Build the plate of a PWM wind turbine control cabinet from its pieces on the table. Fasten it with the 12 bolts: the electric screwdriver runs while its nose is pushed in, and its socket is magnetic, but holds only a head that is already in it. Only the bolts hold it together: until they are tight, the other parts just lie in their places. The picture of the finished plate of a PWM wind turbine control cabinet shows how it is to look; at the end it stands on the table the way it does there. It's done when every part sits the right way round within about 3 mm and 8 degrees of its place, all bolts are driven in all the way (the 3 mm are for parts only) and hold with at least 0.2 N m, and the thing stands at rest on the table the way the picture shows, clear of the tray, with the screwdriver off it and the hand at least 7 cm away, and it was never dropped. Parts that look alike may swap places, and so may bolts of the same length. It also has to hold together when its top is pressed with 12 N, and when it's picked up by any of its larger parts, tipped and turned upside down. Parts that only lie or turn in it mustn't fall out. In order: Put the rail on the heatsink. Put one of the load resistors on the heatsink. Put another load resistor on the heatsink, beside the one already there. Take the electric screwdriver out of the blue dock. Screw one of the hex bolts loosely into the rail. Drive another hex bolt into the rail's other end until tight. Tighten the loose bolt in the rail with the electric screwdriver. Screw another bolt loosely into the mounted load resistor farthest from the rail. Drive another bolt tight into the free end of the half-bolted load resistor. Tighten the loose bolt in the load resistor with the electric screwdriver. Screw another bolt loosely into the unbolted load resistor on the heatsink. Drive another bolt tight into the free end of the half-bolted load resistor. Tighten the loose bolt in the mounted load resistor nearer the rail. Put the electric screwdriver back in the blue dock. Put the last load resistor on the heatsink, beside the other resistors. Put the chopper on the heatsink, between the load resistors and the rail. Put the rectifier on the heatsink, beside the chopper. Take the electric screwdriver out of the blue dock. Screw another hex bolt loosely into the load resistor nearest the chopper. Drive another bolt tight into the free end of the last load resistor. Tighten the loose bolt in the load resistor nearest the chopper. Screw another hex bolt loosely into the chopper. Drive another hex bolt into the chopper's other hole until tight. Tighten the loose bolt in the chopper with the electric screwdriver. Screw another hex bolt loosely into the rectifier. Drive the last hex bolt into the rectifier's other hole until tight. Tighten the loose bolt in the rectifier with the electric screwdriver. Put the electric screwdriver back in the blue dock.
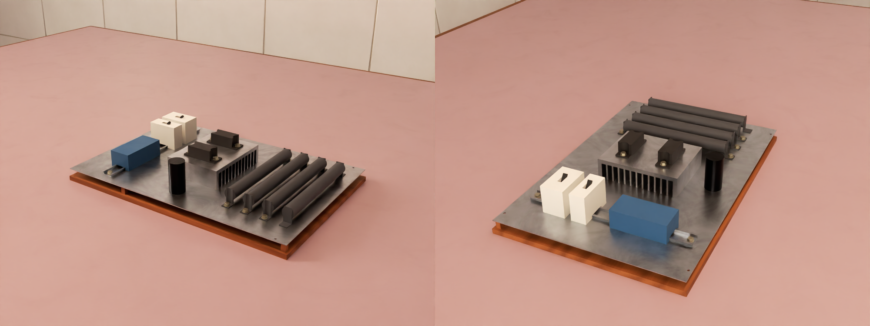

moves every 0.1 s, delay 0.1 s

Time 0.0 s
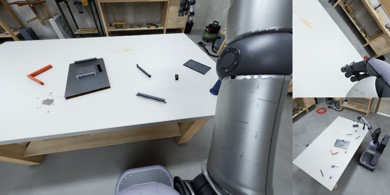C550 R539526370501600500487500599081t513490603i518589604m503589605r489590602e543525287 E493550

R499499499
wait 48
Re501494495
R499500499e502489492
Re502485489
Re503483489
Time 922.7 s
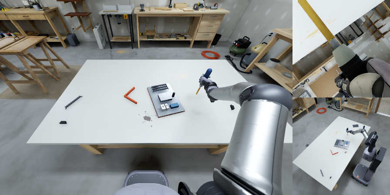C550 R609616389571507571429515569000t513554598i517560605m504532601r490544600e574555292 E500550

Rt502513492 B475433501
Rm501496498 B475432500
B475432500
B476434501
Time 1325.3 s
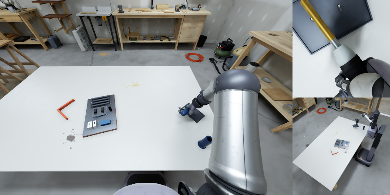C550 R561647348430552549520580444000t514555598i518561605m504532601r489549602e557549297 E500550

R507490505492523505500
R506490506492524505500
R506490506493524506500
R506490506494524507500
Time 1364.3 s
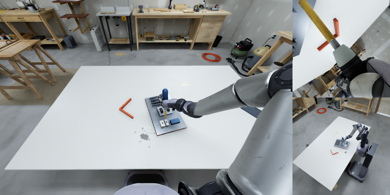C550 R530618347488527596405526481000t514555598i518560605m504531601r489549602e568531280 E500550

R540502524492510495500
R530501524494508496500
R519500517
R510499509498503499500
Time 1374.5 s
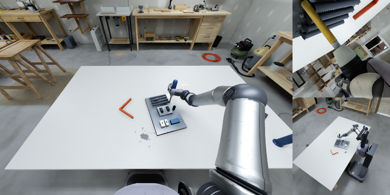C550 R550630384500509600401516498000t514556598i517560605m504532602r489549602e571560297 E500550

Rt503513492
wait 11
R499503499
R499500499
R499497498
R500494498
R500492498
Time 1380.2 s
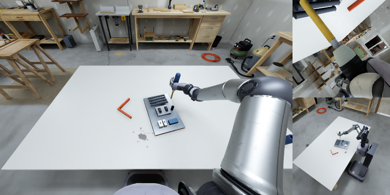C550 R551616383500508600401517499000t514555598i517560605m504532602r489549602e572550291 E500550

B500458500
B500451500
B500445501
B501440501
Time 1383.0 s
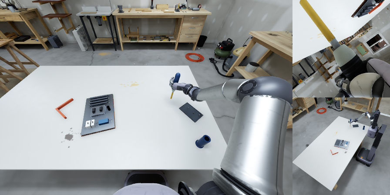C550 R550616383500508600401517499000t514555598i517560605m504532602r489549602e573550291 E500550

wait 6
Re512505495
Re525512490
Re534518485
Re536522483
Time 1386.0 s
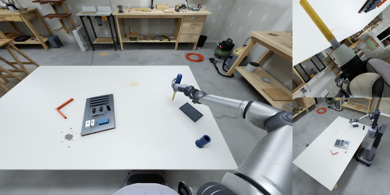C550 R555617379514512598402518512000t514555598i517560605m504532602r489549602e596567277 E500550

R520507477490522498500
R523508477490524497500m501496498
R526508477490525497500
R527508477490525497500
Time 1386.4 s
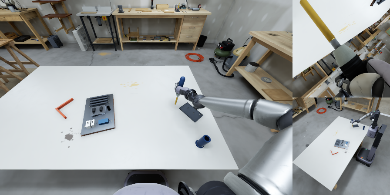C550 R561620372536521591408521532000t514555598i517560605m504532602r489549602e595559275 E500550

R527508477490525498500
R527507477490525499500e481474505
R527506478491525500500
R527506478491525502500
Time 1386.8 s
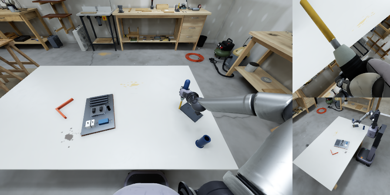C550 R570623365559529576419527552000t514555598i517560605m504532602r489549602e590549276 E500550

R526505479492525503500t503513492
R526506479492525503500m501495497
R526506480492525503500
R526506480491524504500e487490504
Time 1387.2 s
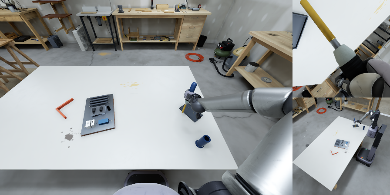C550 R580626358575536555435531569000t514555598i517560605m504532602r489549602e585543277 E500550

R525506480492524504500t502513492
R525505481492523504500
R522505483493520503500
R517503487494517503500
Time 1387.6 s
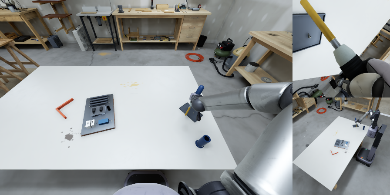C550 R588629351585544530453535581000t514555598i517560605m504532602r489549602e581540279 E500550

R511502490496512502500
R506501494
R503500497
hold
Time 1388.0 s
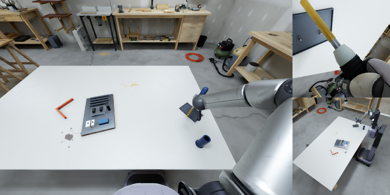C550 R592630348587546517463538585000t514555598i517560605m504532602r489549602e578538280 E500550

hold
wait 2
R498498499500501501500
hold
hold
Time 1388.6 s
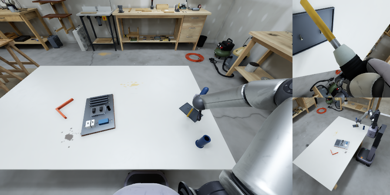C550 R593630348587546517463538585000t514555598i517560605m504532602r489549602e578539280 E500550

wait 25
R500499499
R501499499501500499500
R504499498503500497500
R508499498506500494500
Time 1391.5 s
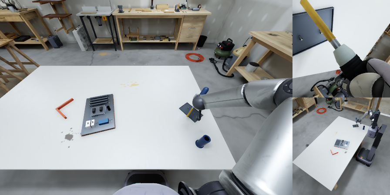C550 R593630348587546516464538585000t514555598i517560605m504532602r489549602e578539280 E500550

R514499497509500491500e512512499
R519499497512500488500
R524499496515500486500m501495496
R526499495516499485500
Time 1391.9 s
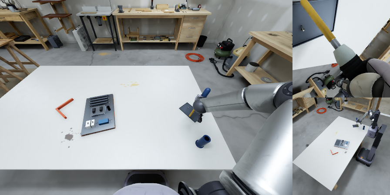C550 R597630347591537520467534588000t514555598i517560605m504532602r489549602e581541280 E500550

R525499495516499484500m501495497
R523499495515499485500m500497499
R518499496512500488500
R513498497509500491500m501496498
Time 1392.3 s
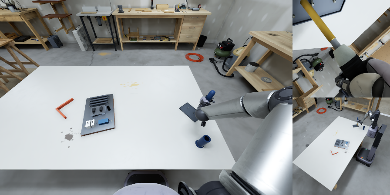C550 R605629346595518525471524593000t514555598i517560605m504532601r489549602e584548282 E500550

R507498498506500495500m501495497
R503499498
hold
R500499499
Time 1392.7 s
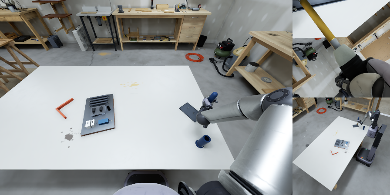C550 R609629346596508526473518595000t514555598i517560605m504532601r489549602e584551283 E500550

hold
R499498499500500500500
R499498499
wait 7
R499499500m501496498
R499500500
R499501500e503504500
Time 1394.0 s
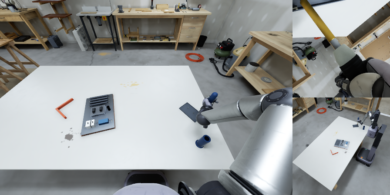C550 R609629346596507526473518595000t514555598i517560605m504532601r489549602e584551283 E500550

R500502499
R500502499
hold
R499500499
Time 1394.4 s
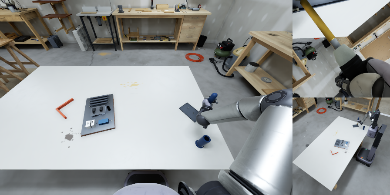C550 R610631346596507526473518595000t514555598i517560605m504532602r489549602e585553283 E500550

R498500500500499500500m501495497
R498500501500497500500
R498500502500493500500
R499500504500486500500
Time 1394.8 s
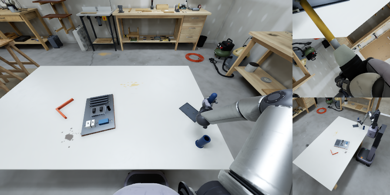C550 R609631346596507527472518594000t514555598i517560605m504532602r489549602e585553284 E500550

R499500505500480500500
R498500506500476500500
R497500506500475500500e512500486
R496500506500474500500
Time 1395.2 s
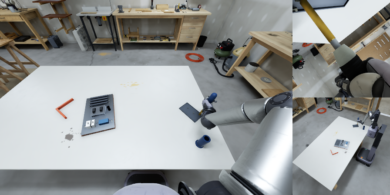C550 R609631348589507544455518588000t514555598i517560605m504532602r489549602e587552281 E500550

R496500506500474500500
R496500506500474500500
R496499506500474500500
R495499506501474500500
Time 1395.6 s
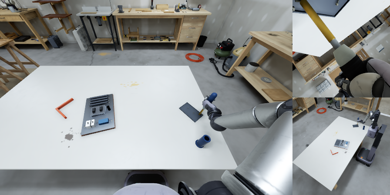C550 R607630351573508567432517572000t514555598i517560605m504532602r489549602e591551277 E500550

R495500505501474500500
R494500505500474500500
R493500504500474499500
R493500504500474499500
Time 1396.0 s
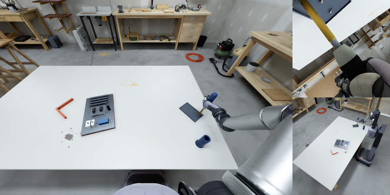C550 R606630354552507585415517550000t514555598i517560605m504532602r489549602e593553276 E500550

R493500503500473499500
R492501503500473500500
R492501502500473500500
R491501502500474500500
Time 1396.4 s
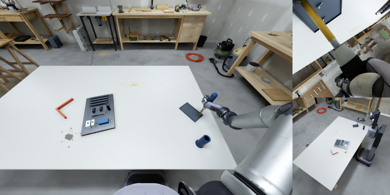C550 R603630355525507597404517524000t514555598i517560605m504532602r489549602e592556278 E500550

R492501502500476500500
R493500501500480500500
R495500501500486500500
R496499500501492500500
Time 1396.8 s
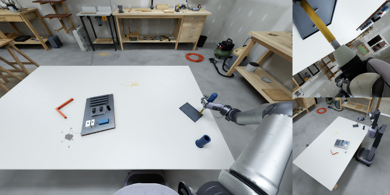C550 R600631356499508600401517497000t514555598i517560605m504532602r489549602e591562281 E500550

R497498500
R498496500
hold
R498496501
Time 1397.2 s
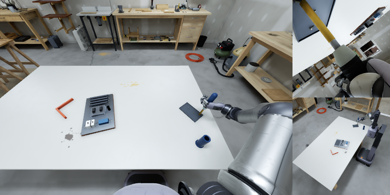C550 R599631356492508599402517490000t514555598i517560605m504532602r489549602e591563282 E500550

hold
hold
hold
hold
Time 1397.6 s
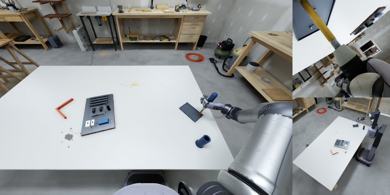C550 R599630356492507599402517491000t514555598i517560605m504532602r489549602e591563282 E500550

hold
R499498499
R499497499499500499500
R500497499499501499500
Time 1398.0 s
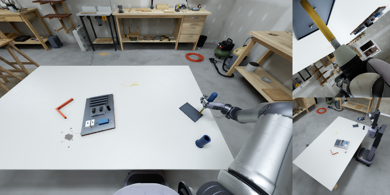C550 R599630356492507599402517491000t514555598i517560605m504532602r489549602e591563282 E500550

R500498499499503499500
R501498498500508500500
R503499497500514500500
R505498497499520500500e506484487
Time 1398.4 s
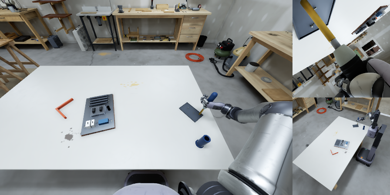C550 R599630356495507600402518494000t514555598i517560605m504532602r489549602e591562282 E500550

R505498497499523500500
R505498496499525500500
R505499496499525500500
R506499495499526500500
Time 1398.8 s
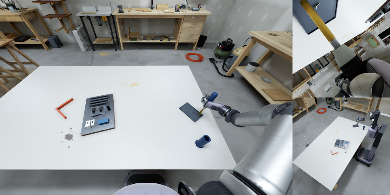C550 R602629356518507598403518517000t514555598i517560605m504532602r489549602e592557278 E500550

R505498495499526500500
R505498494499526500500
R504499493499525500500
R504499493499525500500
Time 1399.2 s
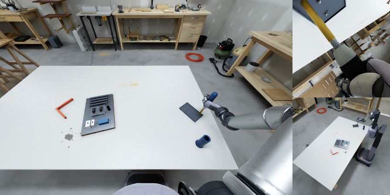C550 R605629354545507589412517544000t514555598i517560605m504532602r489549602e593553274 E500550

R503499493499525500500
R503499493499526500500
R503500492499526500500e494499507
R503500492499526500500
